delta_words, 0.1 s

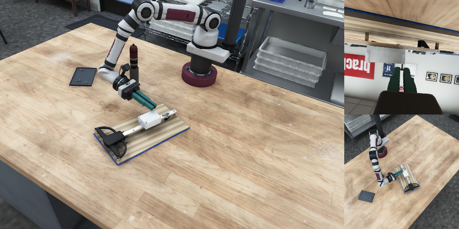R -27 613 747, 79 18 -58, 59 2 81, 6. Camera 1448, 5 66 75, 100 -8 0

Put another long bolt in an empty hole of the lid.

R left 1 down 2 tipaway 0 close 2
